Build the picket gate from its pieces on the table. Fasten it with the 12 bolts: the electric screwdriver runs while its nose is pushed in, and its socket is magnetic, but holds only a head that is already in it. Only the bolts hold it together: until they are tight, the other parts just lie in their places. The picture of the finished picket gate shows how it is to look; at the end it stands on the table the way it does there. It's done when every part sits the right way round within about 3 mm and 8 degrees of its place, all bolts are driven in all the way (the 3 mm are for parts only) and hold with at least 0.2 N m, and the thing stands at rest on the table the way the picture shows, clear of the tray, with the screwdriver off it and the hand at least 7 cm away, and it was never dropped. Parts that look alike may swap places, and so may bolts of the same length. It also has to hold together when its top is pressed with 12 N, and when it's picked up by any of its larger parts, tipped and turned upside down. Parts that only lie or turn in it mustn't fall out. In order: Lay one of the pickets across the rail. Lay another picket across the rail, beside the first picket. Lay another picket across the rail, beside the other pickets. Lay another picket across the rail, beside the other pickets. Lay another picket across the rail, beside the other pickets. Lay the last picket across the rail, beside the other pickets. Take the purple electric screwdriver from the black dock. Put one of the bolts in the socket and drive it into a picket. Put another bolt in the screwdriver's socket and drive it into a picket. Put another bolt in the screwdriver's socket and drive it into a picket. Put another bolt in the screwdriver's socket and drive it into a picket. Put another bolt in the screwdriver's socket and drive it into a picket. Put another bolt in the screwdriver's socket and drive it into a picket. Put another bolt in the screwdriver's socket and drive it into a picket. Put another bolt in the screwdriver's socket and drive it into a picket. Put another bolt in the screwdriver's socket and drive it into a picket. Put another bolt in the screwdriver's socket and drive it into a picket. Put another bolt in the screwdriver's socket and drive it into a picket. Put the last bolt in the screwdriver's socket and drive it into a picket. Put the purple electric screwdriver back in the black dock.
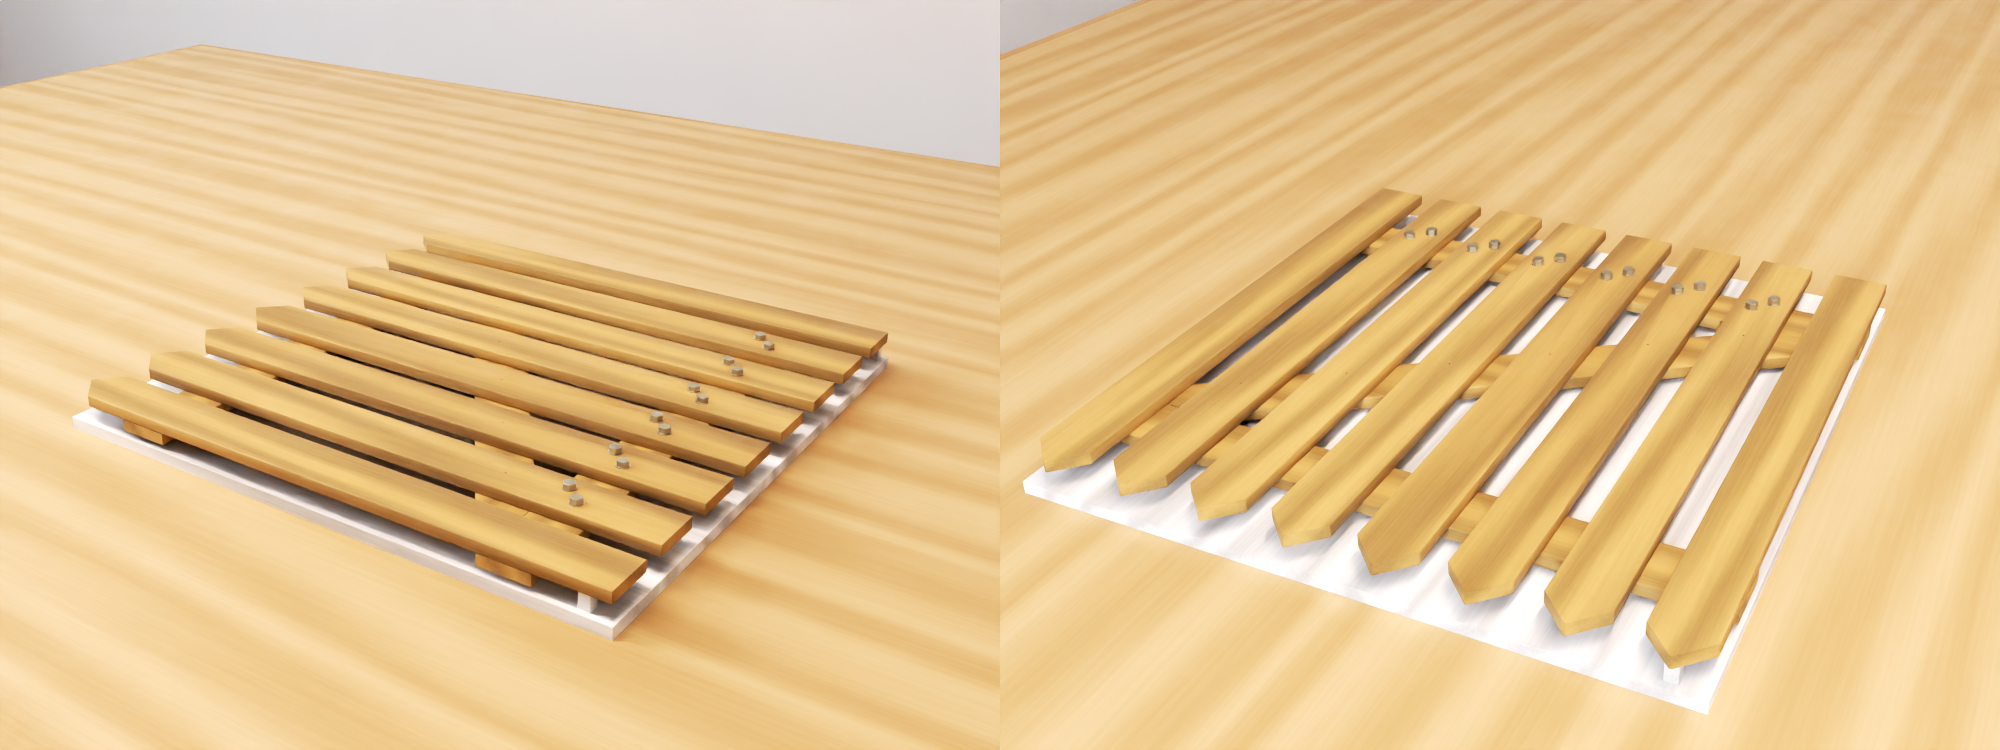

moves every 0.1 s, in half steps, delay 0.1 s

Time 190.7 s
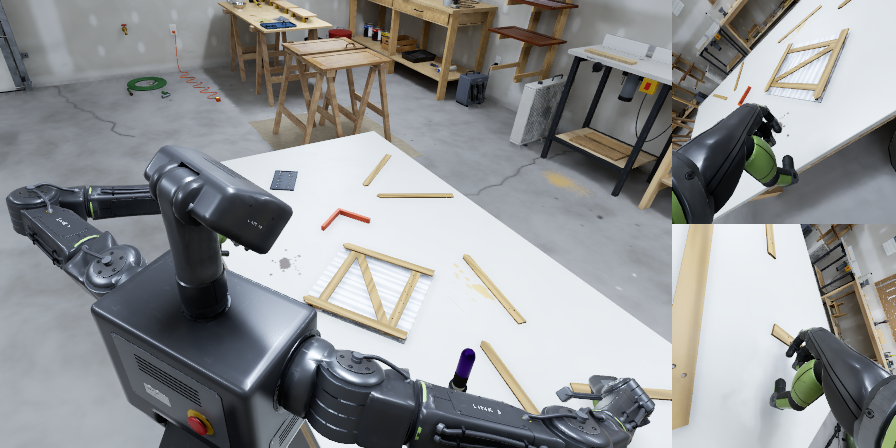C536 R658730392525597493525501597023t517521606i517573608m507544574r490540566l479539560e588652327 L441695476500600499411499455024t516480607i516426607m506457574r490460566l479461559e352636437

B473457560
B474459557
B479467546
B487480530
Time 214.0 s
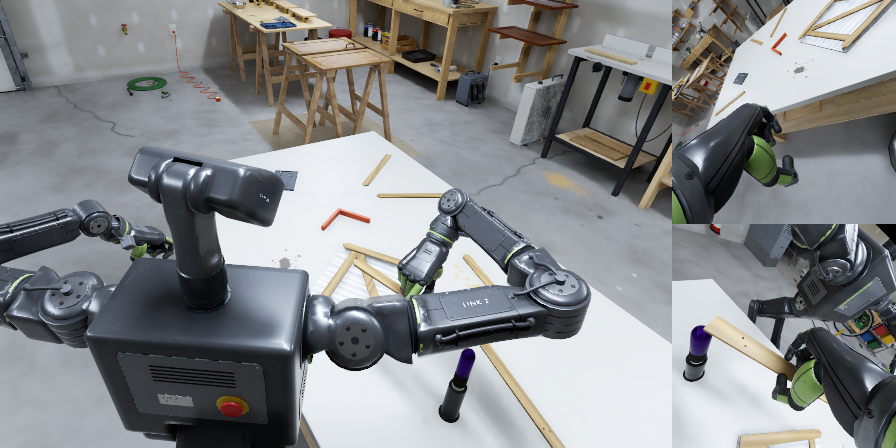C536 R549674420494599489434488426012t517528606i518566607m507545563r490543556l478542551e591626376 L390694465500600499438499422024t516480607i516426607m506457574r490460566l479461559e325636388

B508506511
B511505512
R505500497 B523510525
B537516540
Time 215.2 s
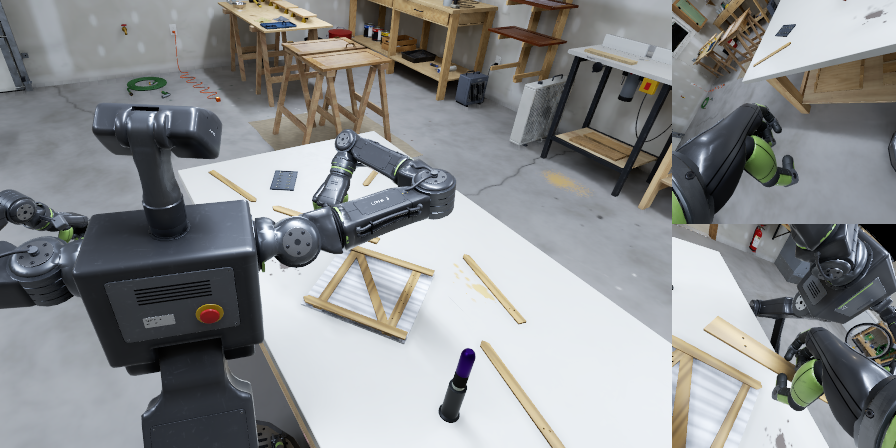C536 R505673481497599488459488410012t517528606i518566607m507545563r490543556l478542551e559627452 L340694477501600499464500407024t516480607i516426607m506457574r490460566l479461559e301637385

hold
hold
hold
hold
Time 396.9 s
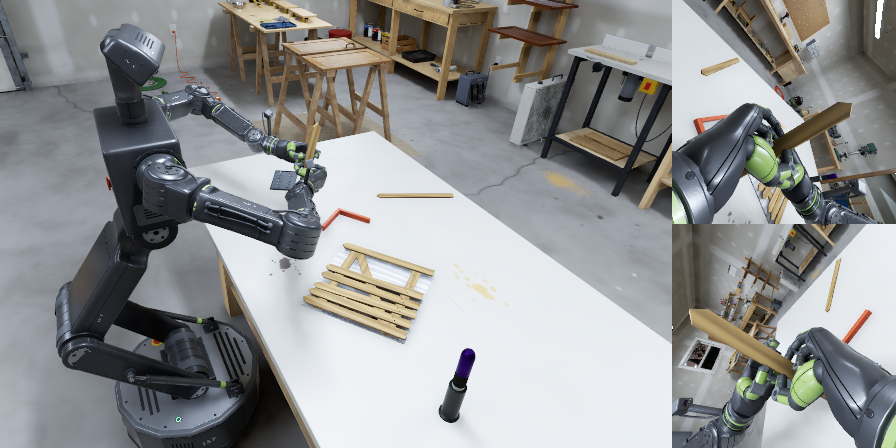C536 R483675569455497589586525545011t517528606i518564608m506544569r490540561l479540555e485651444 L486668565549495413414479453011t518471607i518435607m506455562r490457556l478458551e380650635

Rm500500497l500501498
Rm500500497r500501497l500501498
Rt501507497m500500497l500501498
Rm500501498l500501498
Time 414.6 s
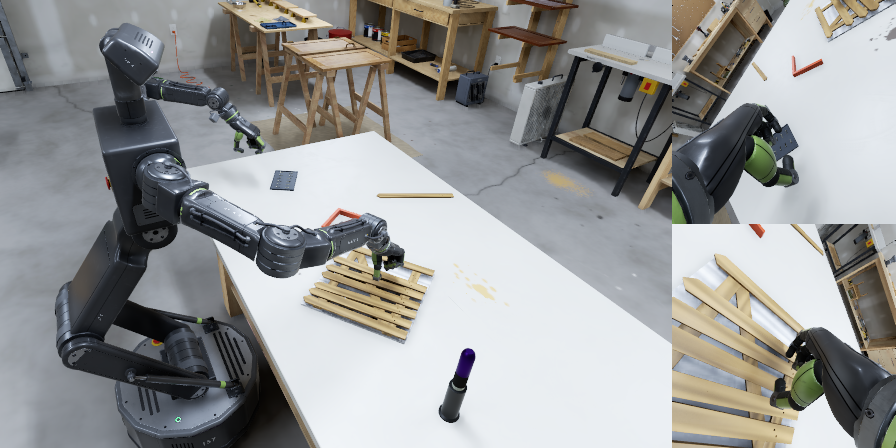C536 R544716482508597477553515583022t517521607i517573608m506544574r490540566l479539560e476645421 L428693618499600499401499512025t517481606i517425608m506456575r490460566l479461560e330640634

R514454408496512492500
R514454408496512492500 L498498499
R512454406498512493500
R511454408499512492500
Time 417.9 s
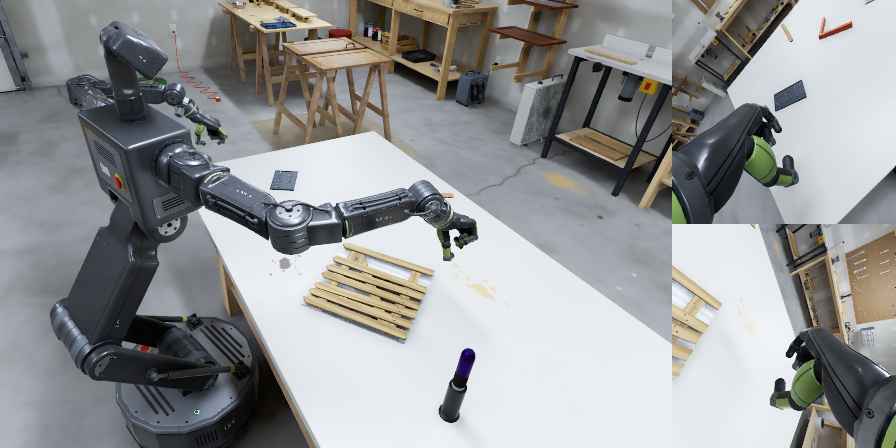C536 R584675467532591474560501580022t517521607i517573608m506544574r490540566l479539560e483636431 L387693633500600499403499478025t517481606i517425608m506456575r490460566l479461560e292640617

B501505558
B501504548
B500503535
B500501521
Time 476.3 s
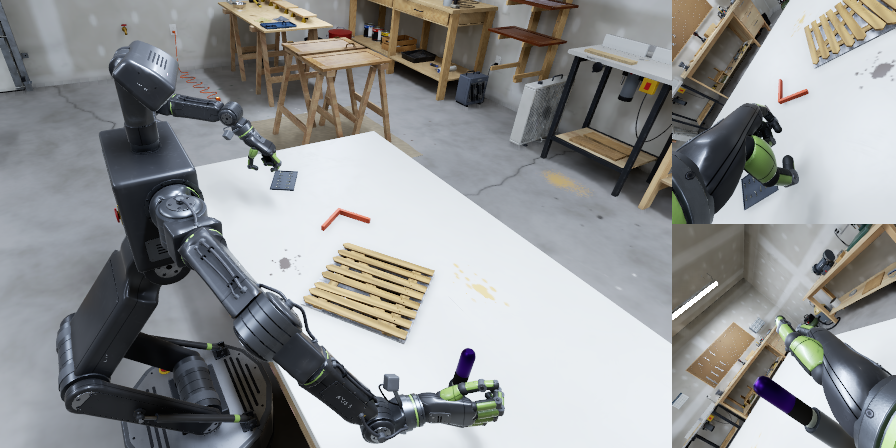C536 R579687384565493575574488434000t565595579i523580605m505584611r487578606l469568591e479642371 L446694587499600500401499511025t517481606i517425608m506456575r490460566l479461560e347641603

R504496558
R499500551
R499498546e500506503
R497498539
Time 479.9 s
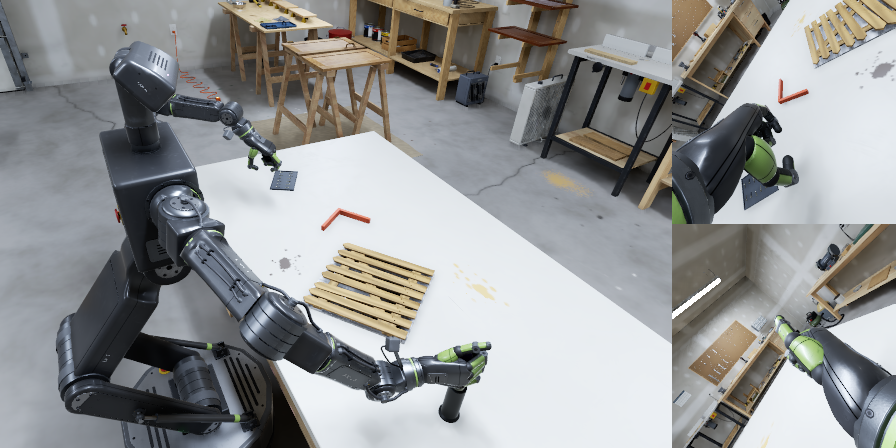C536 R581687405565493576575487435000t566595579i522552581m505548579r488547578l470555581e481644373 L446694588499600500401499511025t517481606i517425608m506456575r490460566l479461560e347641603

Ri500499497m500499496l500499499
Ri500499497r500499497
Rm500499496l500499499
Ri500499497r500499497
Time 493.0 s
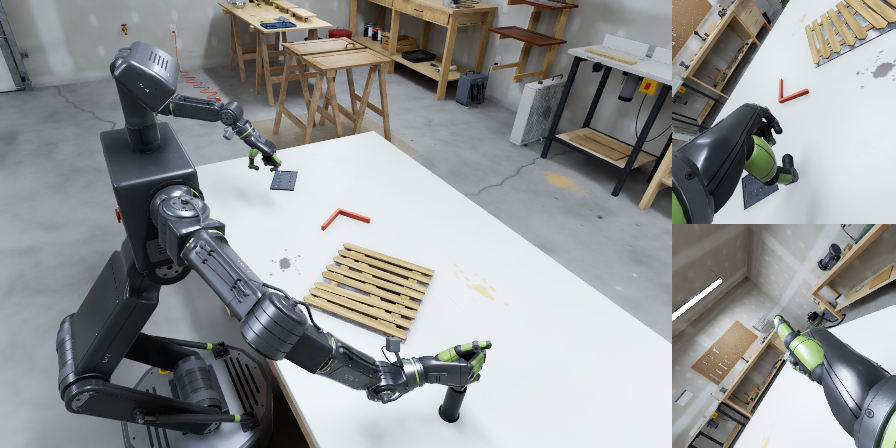C536 R581686405565492576575487435000t567594579i522547578m505544576r488542574l471551579e481644373 L446694588499600500401499510017t517476606i517432608m506456575r490460566l479461560e347641603

R496438499l500499499 L503514531500484497500t500494500
R497424500i500499496m500500496 L504518539500480497500t500496500i501505500
R499418502r500500497l500499499 L506522543500478497500t500495500
R499418502m500500496 L507522545500478497500t500504499i501504498m500500499r500500499l500500499
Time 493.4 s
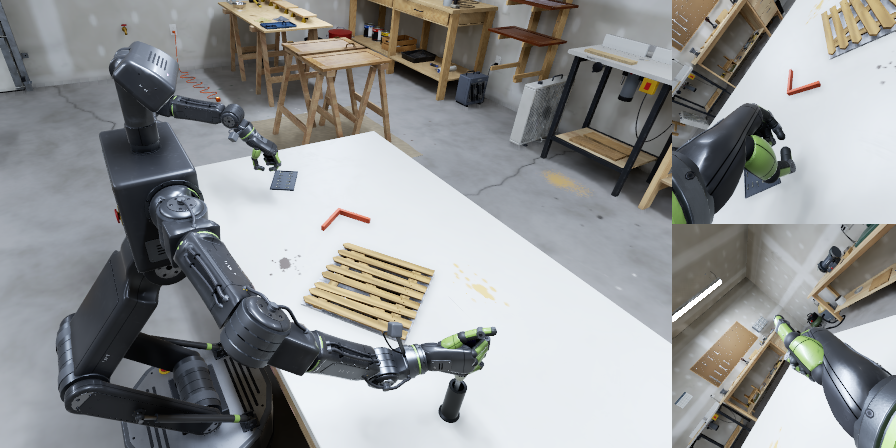C536 R581674404565493575574488434000t567594579i522547577m505544575r488542574l471550578e474641368 L448697595500600499400500498003t518467607i518441608m506456574r490460566l479461560e347642603

R497418503l500499499 L506522543501478498500t500500498i501506497m500500497r500500497l500500498
R492426509501494498500m500500495r500500497 L504522545501478498500t500496497i501508496l501500497
R485438521500488497500 L504522545501478498500t501493497m500500497r500500497
R478454539501480496500i500499496r500500497l501499499 L507522545500478497500t501494498m500500497r500500497l501500497
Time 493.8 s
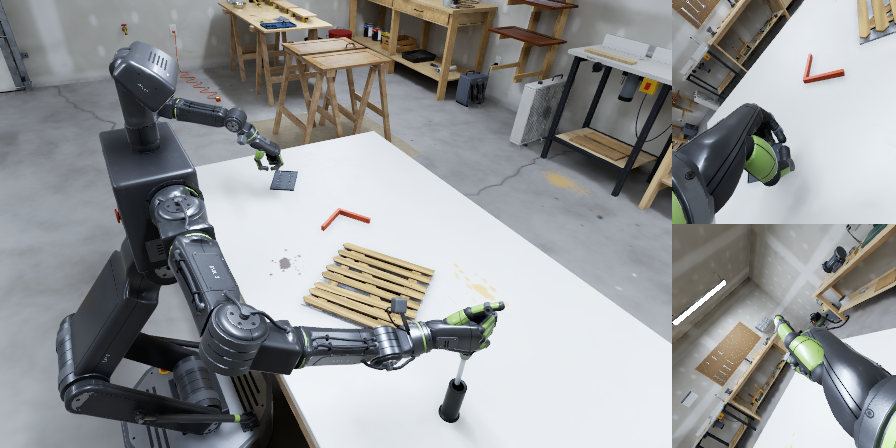C536 R580657407562492578577487438000t567594579i522546577m505543574r488541573l470550578e465640362 L449703606502600500402502480000t518464604i520449604m506456571r490460563l479461557e349644603

R470468556504472493500r500500497 L507522545500478497500t500501503i499493504m500500502r500500502l500500502
R465478565502466491500m500500495 L507524545501476498500t499502502m500500502r500500502l500500502
R461482569500464490500r500500497l500499499 L506522543501476498500t499502503i499494503m500500502
R462484572500462490500 L506522543501478498500m500500502r500500502l500500502
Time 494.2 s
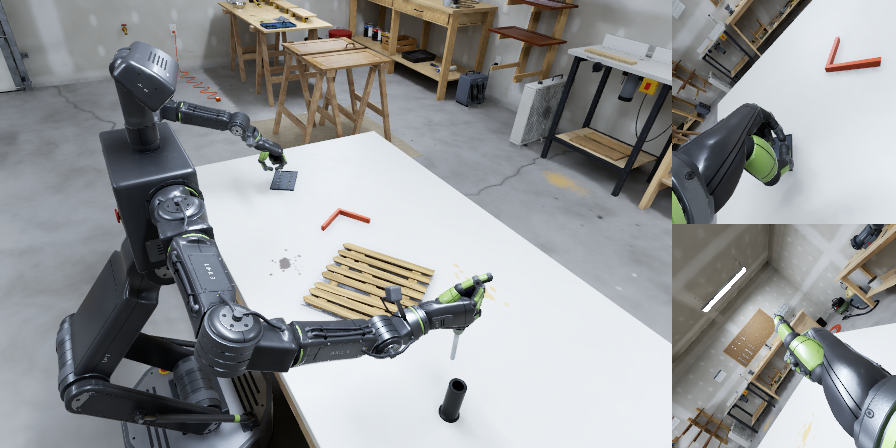C536 R573652418545488588587484454000t567594579i522546577m505542574r488541573l471549577e465640362 L451708614503600500406503465000t518464605i519443608m506456572r490460564l479461558e351646604

R459484575500462490500r500500497 L506522543501478498500t500501501
R459484578498462490500m500500495l500499499 L506524543500478497500
R458484582496464489500r500500497 L507522545500478497500
R456482583496464489500 L507522545503478497500
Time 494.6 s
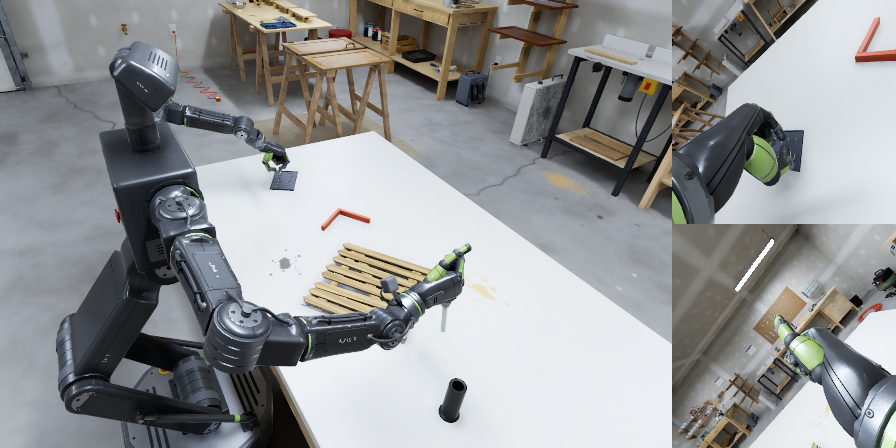C536 R564649435518485597595478479000t567594579i522546577m505542573r488540572l471548577e468639364 L453713623504600501413504450001t517465607i518442608m507456574r490460566l479461560e354649604

R454482584496464489500r500500497l500499499 L507522542503478497500
R453480586495466488500 L504522542501478498500
R452480587495468488500r500500496 L506520543501478498500
R449480590495470488500l500499499 L507520545500478497500
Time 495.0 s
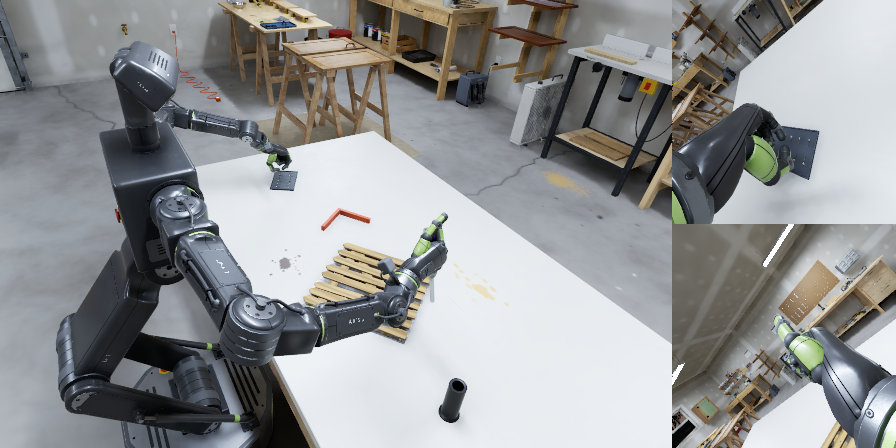C536 R553646453492488599595469504000t567594579i522545577m505542573r488540572l471548576e473639367 L454718633505600502423505437001t518465607i518442608m507456574r490460566l479461560e358652605

R449480590495474488500 L507520542500478497500
R448480589495476491500e532492527 L507520542501478498500
R448480589495478491500r500500496l500499499 L506520543501478498500
R448480589495480491500i500500496 L506522543501476498500
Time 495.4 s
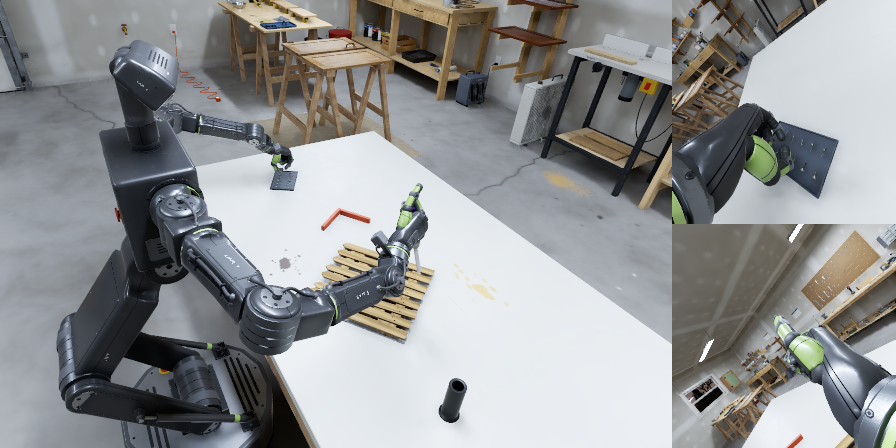C536 R542642472472492596590463523000t567594579i522545576m505541573r489539571l471547576e480639372 L456723643506600503434506425001t518465607i518442608m507456574r490460566l479461560e364656605

R448482592495482493500 L505524541501476498500
R446478591494482495500l500499499e536490538 L507520542503478497500
R446480588495484496500i500500496 L506520543503478497500
R446478588495486496500m500500495 L505518541501478498500
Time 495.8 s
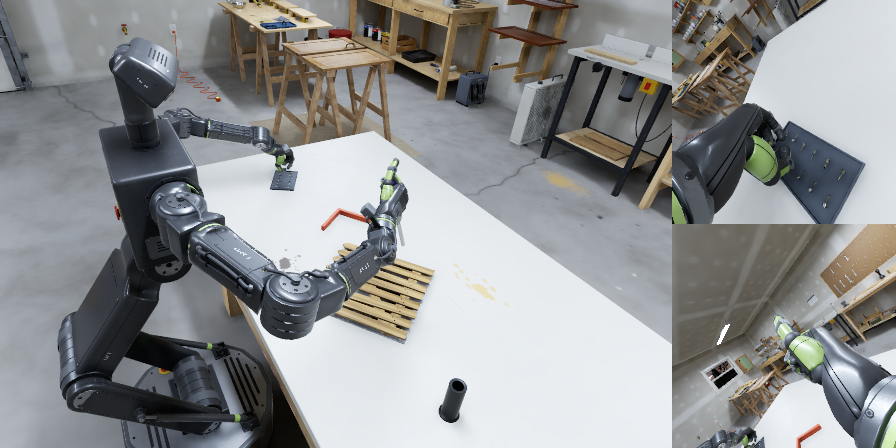C536 R529638494457497590583460538000t567594579i522545576m505541573r489539571l471547576e489637381 L458728653507600505450508414001t518465607i518442608m507456574r490460566l479461560e373661604

R445484589493486499500l500499499e537492546 L506520536501480498500
R443478588493486502500i500500496 L506514528501486498500e526518500
R443480588495486503500r500500496e537492556 L502510517501492498500
R442482587495486506500l500499498 L498504509e510508500
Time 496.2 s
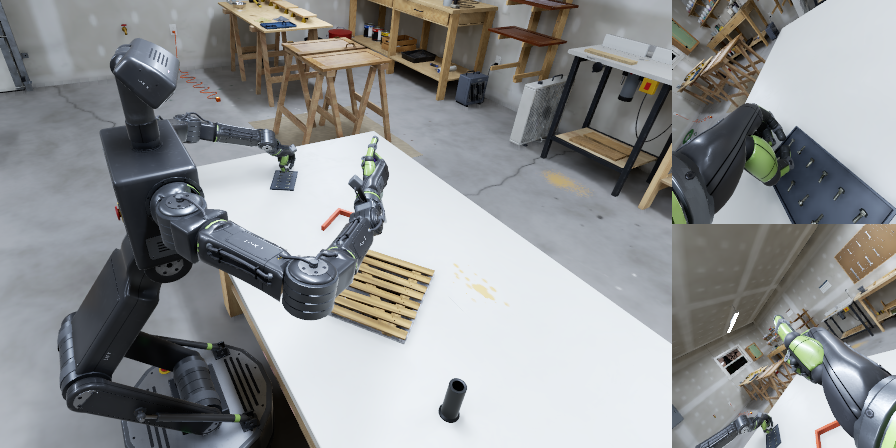C536 R518636511449500586580463547000t567594579i522545576m505541572r489539571l471546576e494637389 L460733659507600505459508409001t518465607i518442608m507456574r490460566l479461560e378664603

R442476587495488506500i500500496m500501495e536492566 L500498503501498498500
R445490586492488509500
R443476585497486510500 L500496500
R443486585494486513500 L498502499
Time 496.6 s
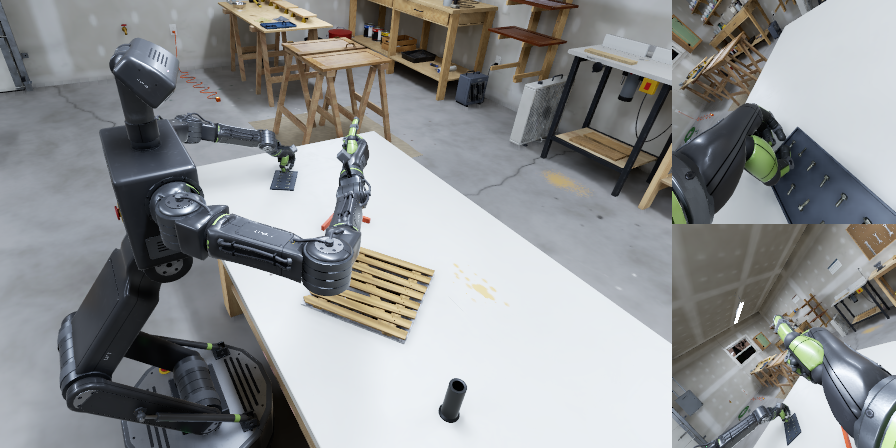C536 R506632530440499580577469556000t567594579i522544576m505540572r489538570l471546575e502636403 L460733660507600506461508409001t518465607i518442608m507456574r490460566l479461560e379664603

R442482587494486516500m500501495e522510583 L500500497
R443482582494488516500r500500496e518508585 Le500508503
R447482578496490517500 L500498497
R455490564496492515500e509520572
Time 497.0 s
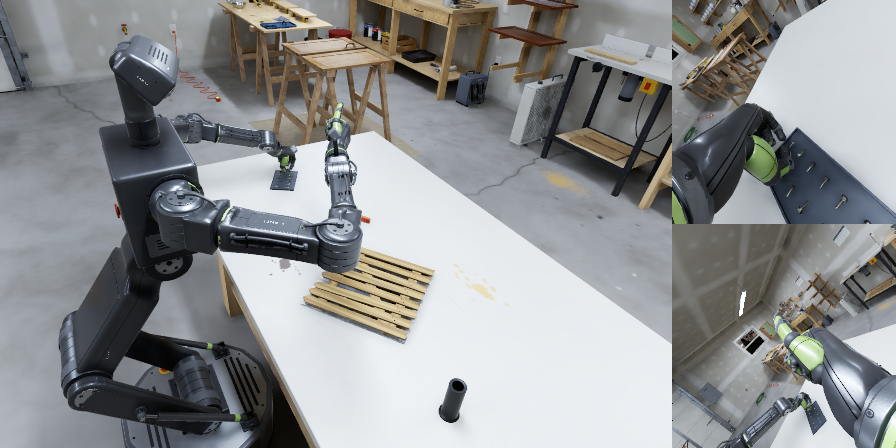C536 R493629549433494574573481565000t567594579i522544576m505540572r489538570l471546575e507638420 L460734660507600506460508409001t518465607i518442608m507456574r490460566l479461560e380664602

R469482541500494510500i500500496m500501495 L498492499e502500504
R482492522498498506500 L498498496
hold
R500502497
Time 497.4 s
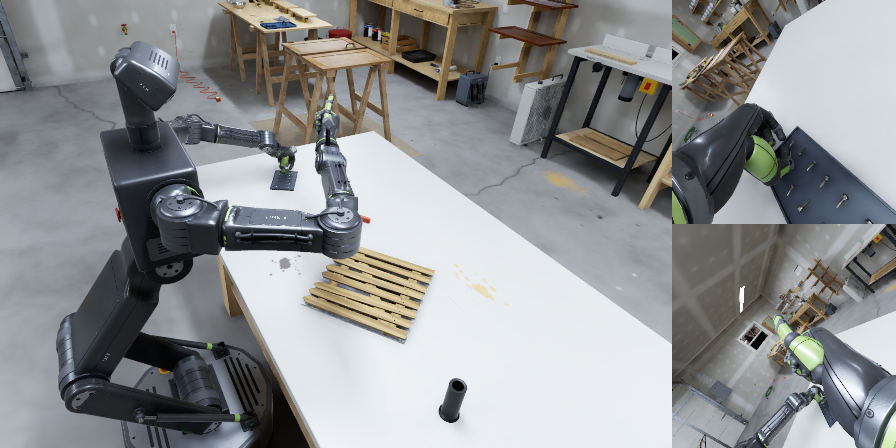C536 R487627558430490571572487569000t567594579i522544575m505540572r489538569l471546575e508639432 L460734660508600506460509409001t518465607i518442608m507456574r490460566l479461560e379665603

hold
hold
hold
hold
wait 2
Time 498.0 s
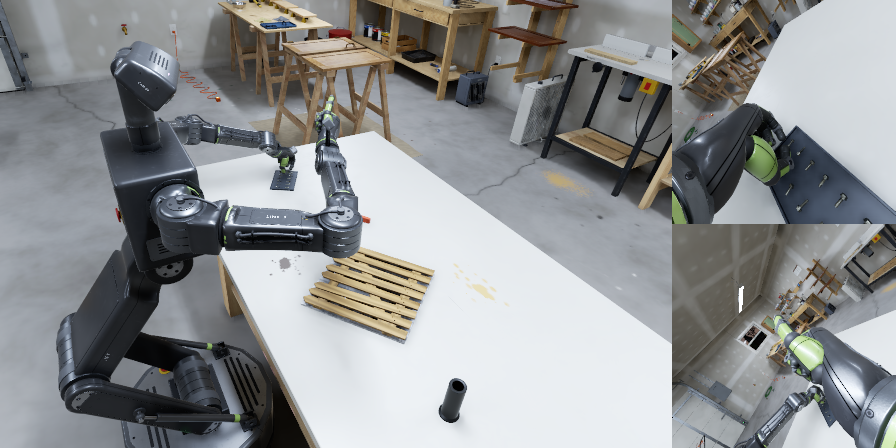C536 R487628558431490571572488568000t567594579i522544575m505540572r489538569l471546575e508639432 L460734660507600506460508409001t518465607i518442608m507456574r490460566l479461560e379665603

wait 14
L504498495
L505500494
L505502494
L501504496
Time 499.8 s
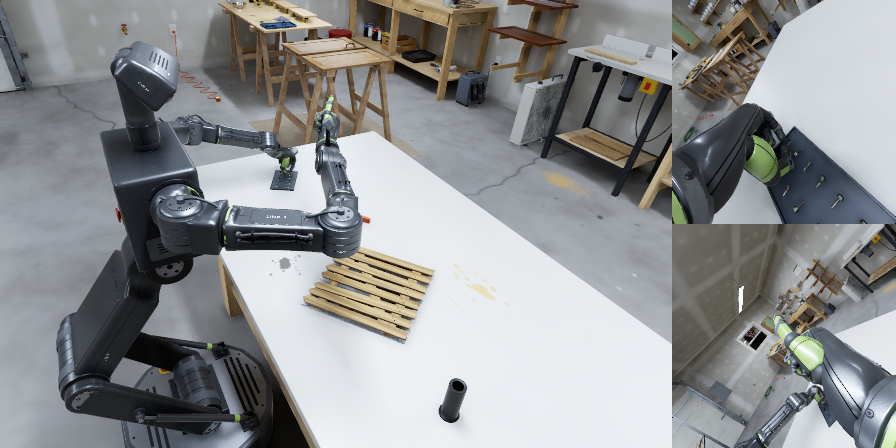C536 R487628558431490571572488568000t567594579i522544575m505540572r489538569l471546575e508639432 L461735660507600506460508409001t518465607i518442608m507456574r490460566l479461560e380665603

L500508497
L500508497
L500506497
L500496497
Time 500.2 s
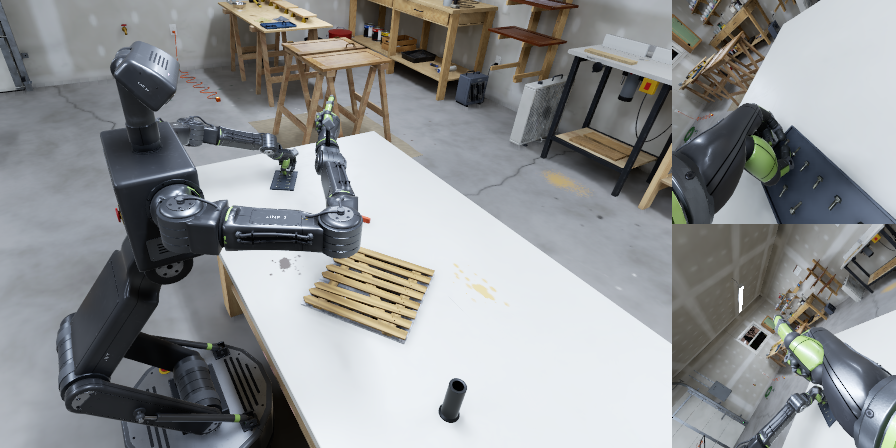C536 R487628558431490571572487568000t567594579i522544575m505540572r489538569l471546575e508639432 L461736660508600506461509409000t518465607i519442607m507456574r490460566l479461560e381666602

L498496496
hold
hold
hold
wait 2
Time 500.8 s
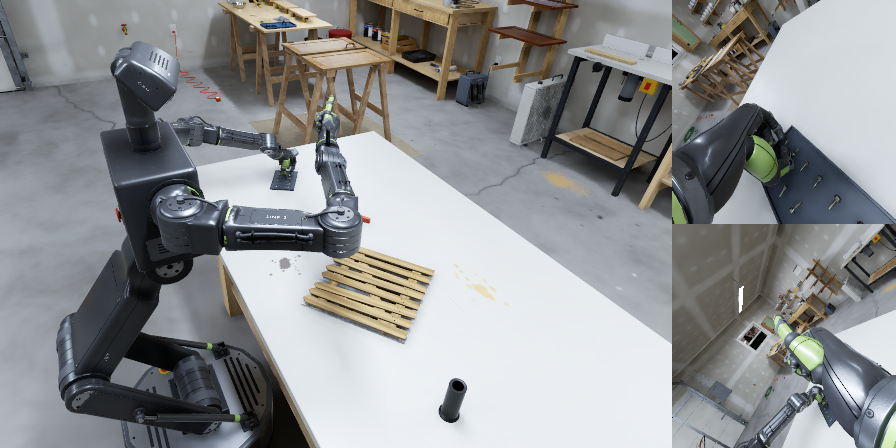C536 R487628558431490571572488568000t567594579i522544575m505540572r489538569l471546575e508639432 L461736660507600506460508409001t518465607i518442608m507456574r490460566l479461560e381666602

L498498496i499499500
L496498492
L496498489
L495498488
L495498488
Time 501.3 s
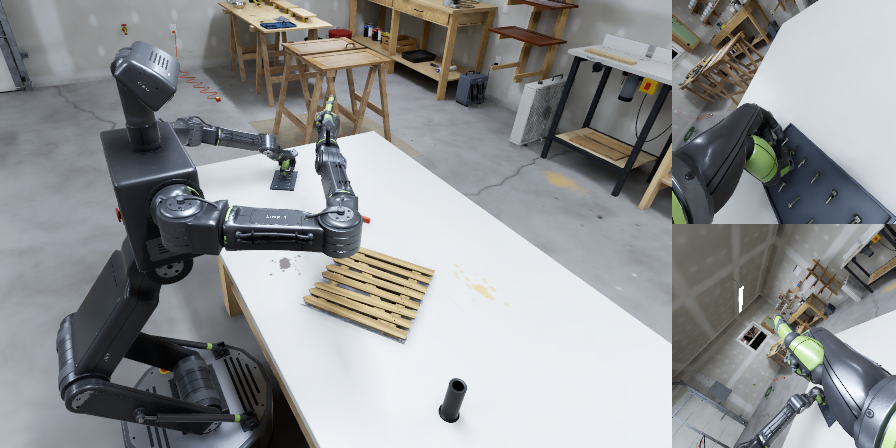C536 R487628558431490571572488568000t567594579i522544575m505540572r489538569l471546575e508639432 L460737658507600506460508409001t517465607i518441608m507456574r490460566l479461560e380666602

L494498485i500501500
L496498486
L496500489
L496500492
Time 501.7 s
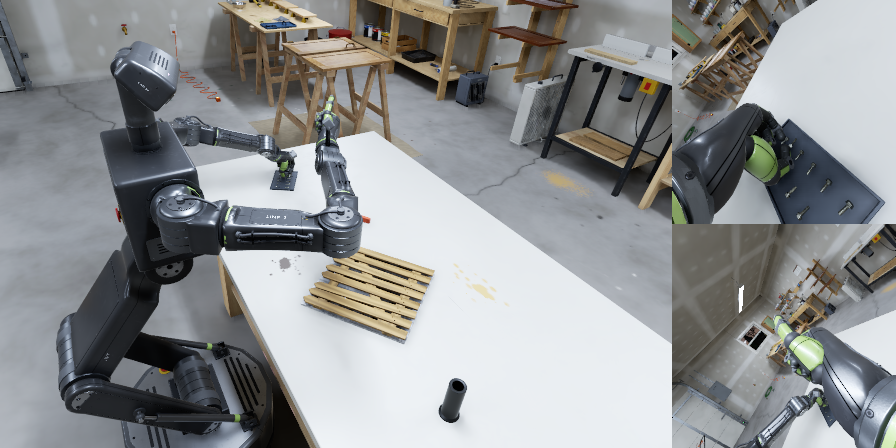C536 R487628558431490571572487568000t567594579i522544575m505540572r489538569l471546575e508639432 L459737656508600506460508409000t518464606i518442608m507456574r490460566l479461560e378666603

hold
hold
hold
hold
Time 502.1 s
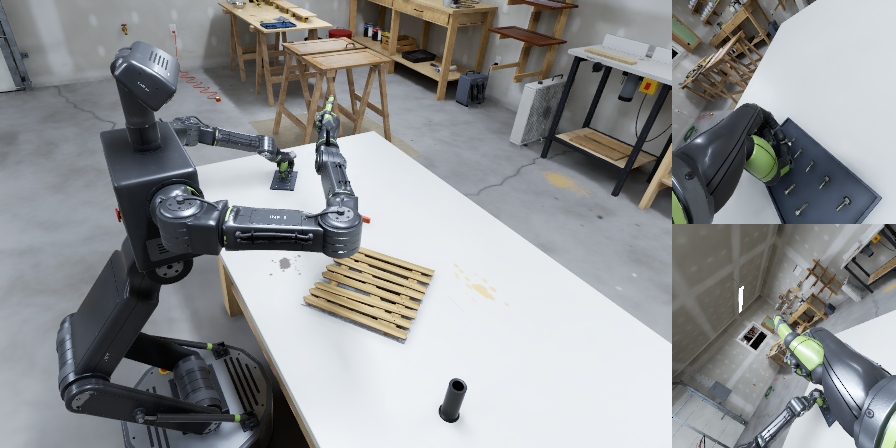C536 R487628558431490571572488568000t567594579i522544575m505540572r489538569l471546575e508639432 L459737656507600506460508409000t518463606i518442608m507456574r490460566l479461560e377666603

hold
L500500497
L500502497t499502501
hold
L498504499t500498501i501505500
Lt500497501
Li500505500
Lt500498501i500504500
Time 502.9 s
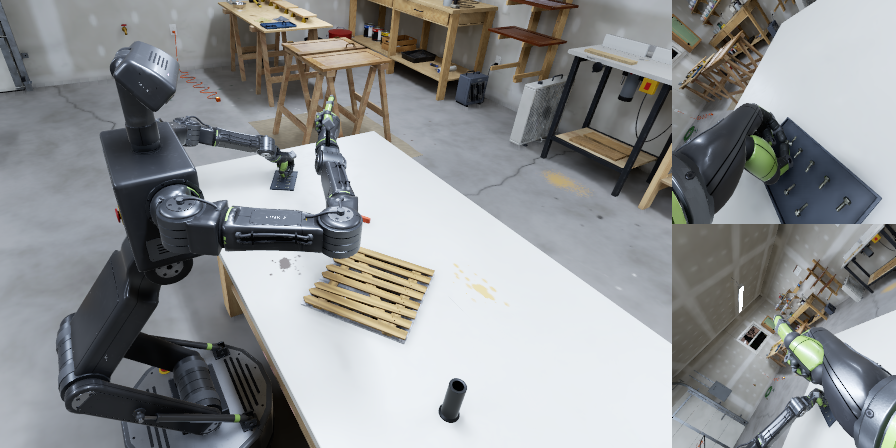C536 R487628557431490571572487568000t567594579i522544575m505540572r489538569l471546575e508639432 L459737656508600506460508409000t517461605i519446608m507456574r490460566l479461560e377666603

Lt500501501i500500501
Lt501500500i500502499r500500499l500500499
Lt501498498i501504497m500500497r500500497l500500498
Lt501496498i501505497l500500497
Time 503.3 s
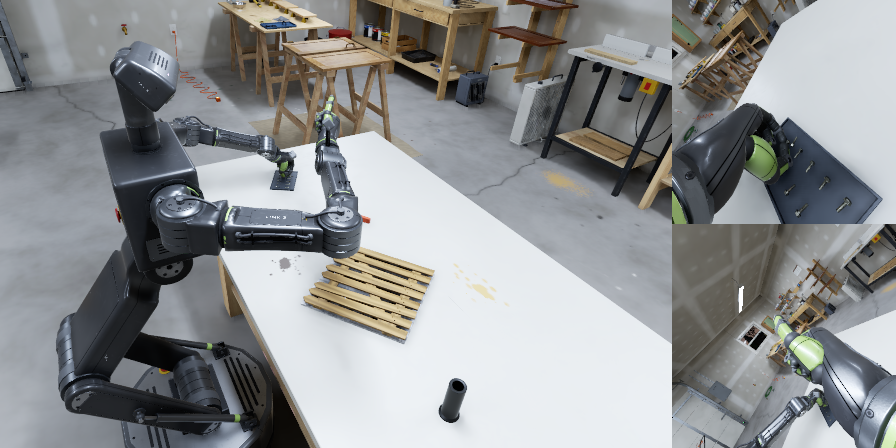C536 R487628558431490571572488568000t567594579i522544575m505540572r489538569l471546575e508639432 L459737656508600506460508409000t517461605i519447608m507456574r490460566l479461559e377666603

Lm500500497r500500497
Lt500498500i500503499m500500497r500500497l500500497
Lm500500497
Lm500500497r499499498l500499498
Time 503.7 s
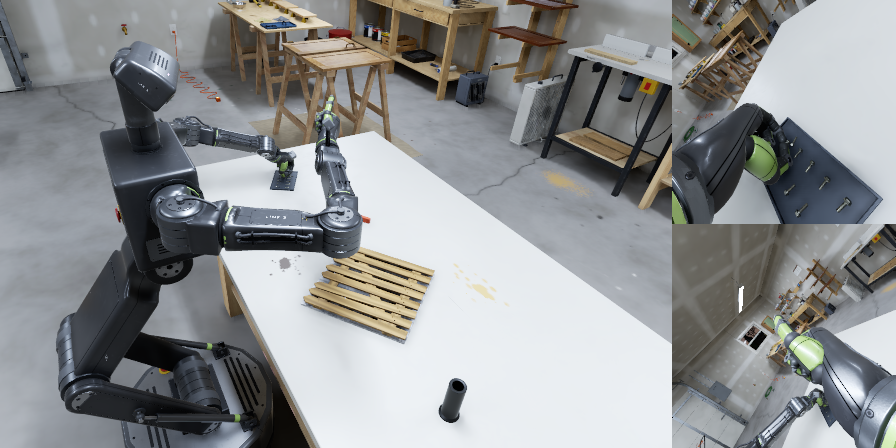C536 R487628558431490571572488568000t567594579i522544575m505540572r489538569l471546575e508639432 L459737656508600506460509409000t518461605i519448607m507456569r491460561l479461555e377666603

L500500497m500500497r499499498
L500492497l500499498
L500486497t500499500i500502499r500499498
L500480497t500500501i500501499r500499499
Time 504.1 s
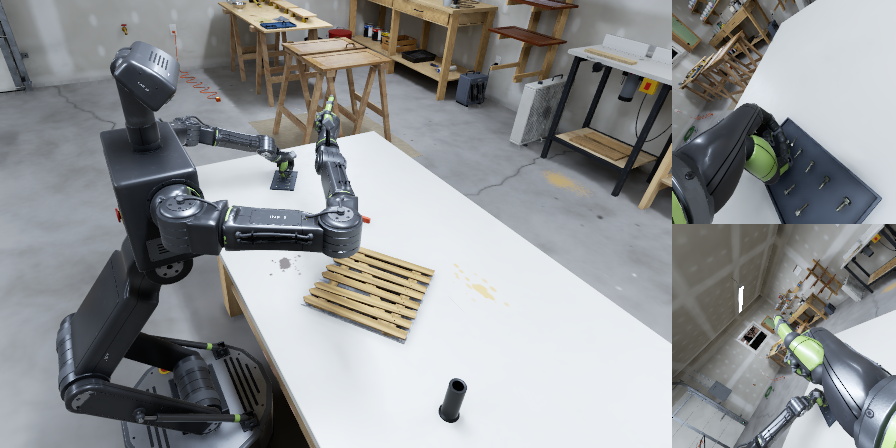C536 R487628558431490571572488568000t567594579i522544575m505540572r489538569l471546575e508639432 L459736656507600506460508409000t517461605i519448607m507456566r490459559l479459553e377666603

L500482497m500500501r500500501l500500501
L497488497m500500502
Lt500499500i500501500r500501502l500501502
L500496497t500499499m500500502
